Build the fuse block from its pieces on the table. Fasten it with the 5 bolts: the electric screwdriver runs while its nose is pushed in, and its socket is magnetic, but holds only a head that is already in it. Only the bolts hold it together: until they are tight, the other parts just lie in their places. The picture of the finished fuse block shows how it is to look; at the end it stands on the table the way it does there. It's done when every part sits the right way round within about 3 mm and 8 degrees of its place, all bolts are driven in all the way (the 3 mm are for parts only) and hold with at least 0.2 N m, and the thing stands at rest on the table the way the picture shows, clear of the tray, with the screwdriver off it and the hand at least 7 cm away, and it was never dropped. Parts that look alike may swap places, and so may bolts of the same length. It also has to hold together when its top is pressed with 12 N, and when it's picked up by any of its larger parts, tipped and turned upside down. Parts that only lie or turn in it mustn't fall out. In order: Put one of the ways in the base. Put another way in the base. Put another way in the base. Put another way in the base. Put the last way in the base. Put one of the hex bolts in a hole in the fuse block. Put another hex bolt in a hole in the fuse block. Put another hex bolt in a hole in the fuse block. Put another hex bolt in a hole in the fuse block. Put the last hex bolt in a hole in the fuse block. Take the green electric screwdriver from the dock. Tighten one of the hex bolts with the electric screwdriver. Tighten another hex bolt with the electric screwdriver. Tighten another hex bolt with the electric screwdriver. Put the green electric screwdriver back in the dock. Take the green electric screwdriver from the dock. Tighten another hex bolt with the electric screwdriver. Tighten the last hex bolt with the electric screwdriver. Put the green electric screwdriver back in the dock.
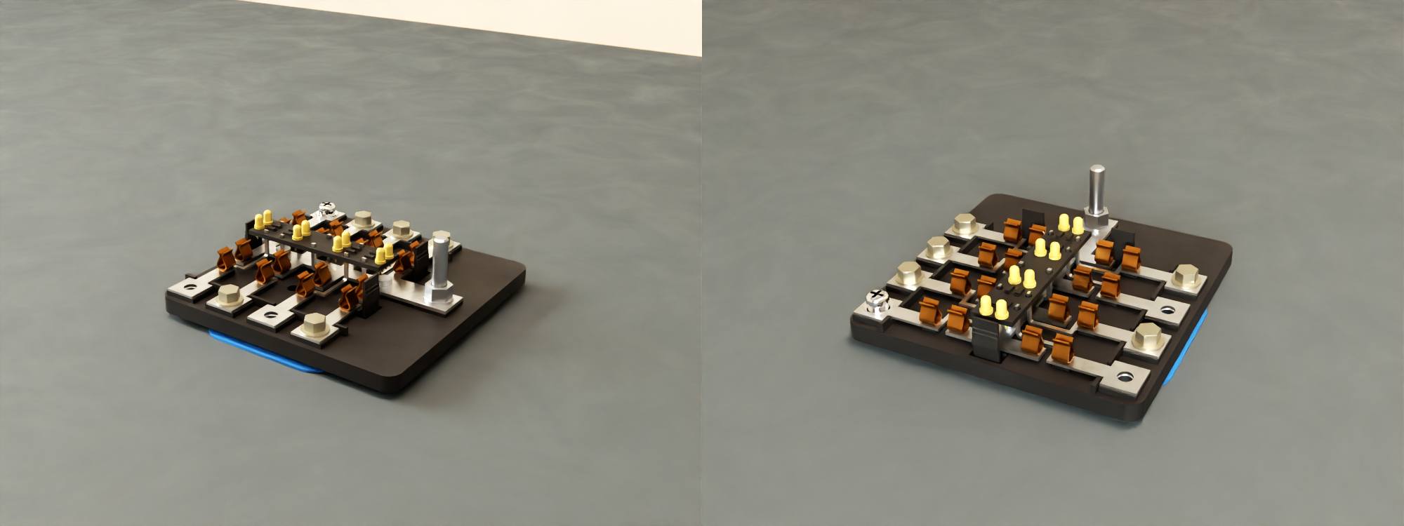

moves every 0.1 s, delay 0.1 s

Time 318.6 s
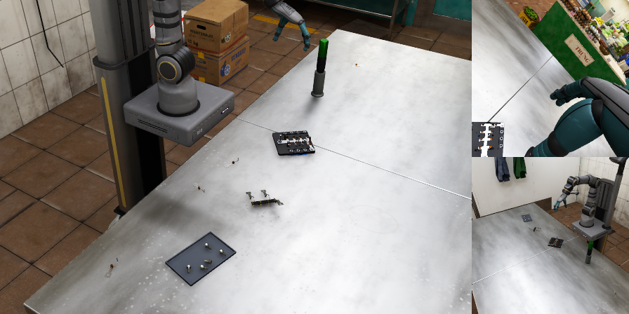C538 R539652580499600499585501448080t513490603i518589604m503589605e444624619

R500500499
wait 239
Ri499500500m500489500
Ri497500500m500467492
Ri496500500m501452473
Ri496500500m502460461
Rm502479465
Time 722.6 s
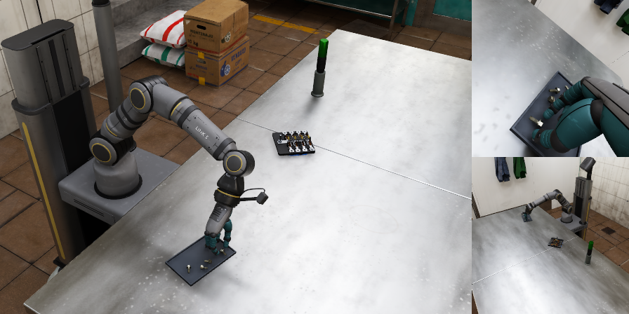C538 R492734457511599496432504426010t513523604i513555605m506537562e444668530

R500502499
hold
R500500500
hold
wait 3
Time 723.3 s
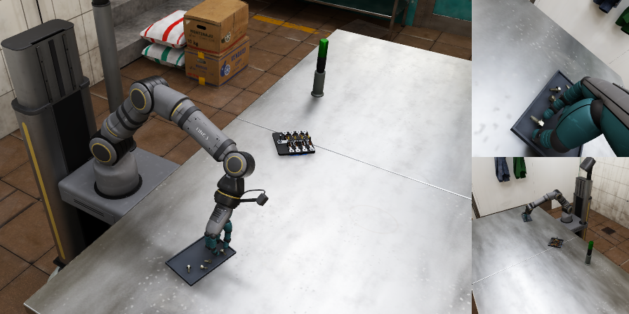C538 R492734457511599495432504427010t513523604i513555605m506537562e444668530

hold
Ri500501500
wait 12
Rt500502500i500498500
Rt500505500i500495500
hold
Rt500504500i501494500
Rt500504500i501494500
Rt500504500i501495500
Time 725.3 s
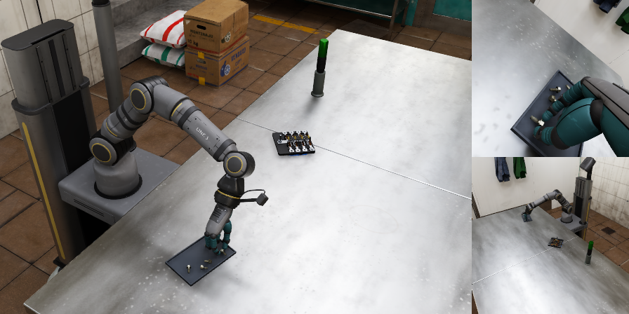C538 R492734457511599495432504427003t513528604i513551606m506537562e444668530

Rt500504500i501494500
Rt500501499i500497499
Rt500501499i500498498m500500499
Ri500498498m500500498
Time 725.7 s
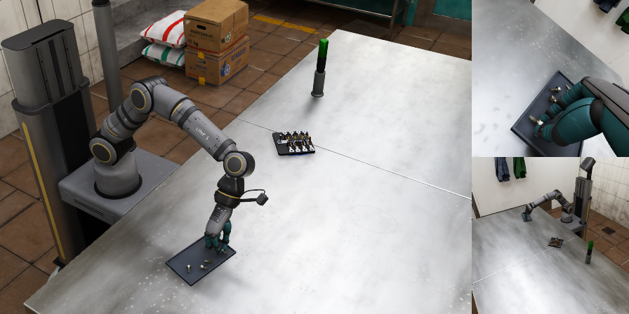C538 R492734457511599495432504427000t513529605i514547606m506537562e444668530

hold
hold
Ri500499500
hold
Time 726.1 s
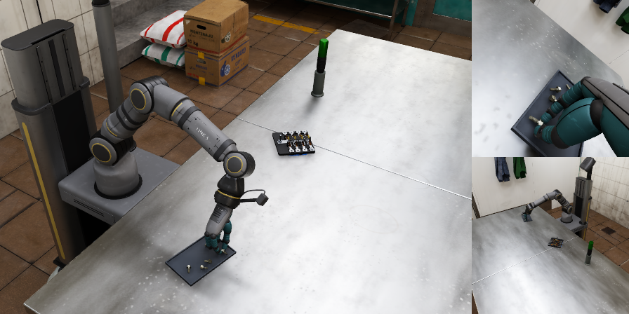C538 R492734457511599495432504427001t513529604i514547605m506537560e444668530

hold
hold
hold
hold
hold
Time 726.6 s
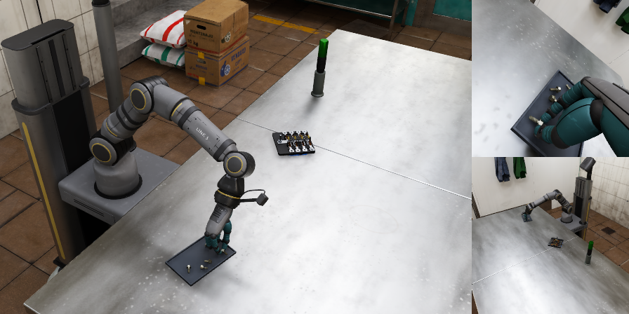C538 R492734457511599495432504427001t513529604i513547606m506537560e444668530

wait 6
R500498499
R500494499
R500489499
R500484500
R499479500
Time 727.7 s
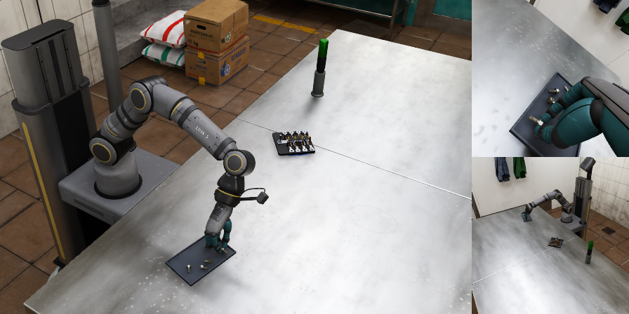C538 R492731457511599496432504427001t513529604i513547606m506537560e444668530

R499475500
R499473499
R500476499
R500480500
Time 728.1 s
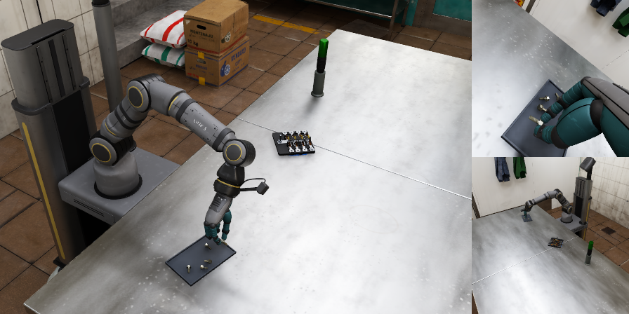C538 R492723457511599495432504427001t513529604i513547606m506537560e442666530

R500487500
hold
hold
hold
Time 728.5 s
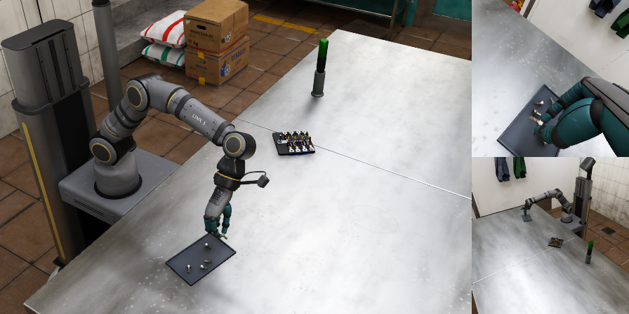C538 R492720457511599495432504427001t513529604i513547606m506537560e442666530

hold
hold
Rt501502500
hold
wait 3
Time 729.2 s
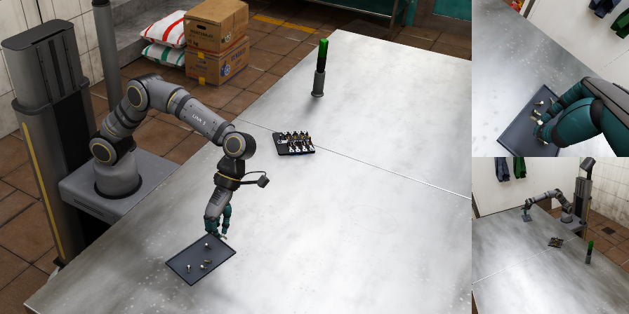C538 R492720457511599495432504427000t513529605i513547606m506537560e442666530

Rt500501499
hold
hold
hold
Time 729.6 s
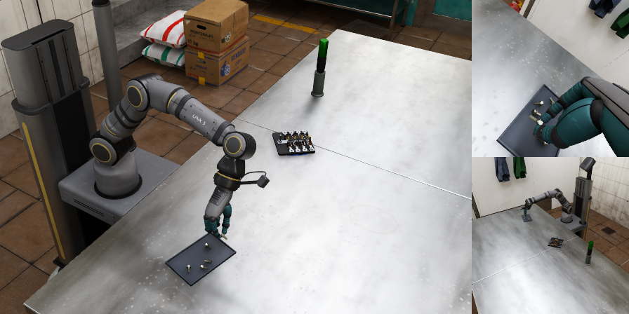C538 R492720457511599495432504427001t513529604i513547606m506537560e442666530

hold
B500505500
B500514500
B500525500
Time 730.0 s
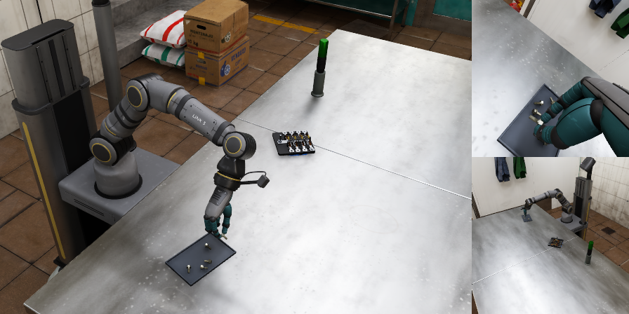C538 R493720459511599496432504427001t513529604i513547606m506537560e443666532

B500536500
B500546500
B500555500
B500562500
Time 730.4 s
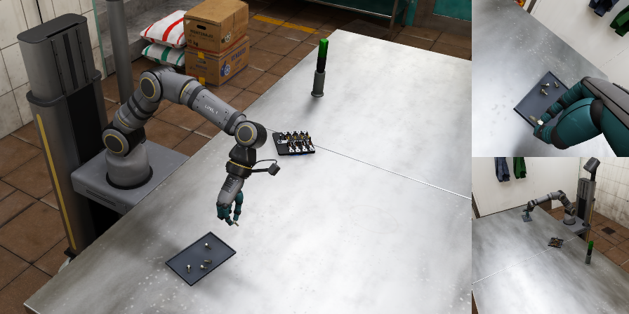C538 R502720474511599496432504427001t513529604i513547606m506537560e452666547

Rt499502500 B500568500
B501572500
B501574500
B500574500
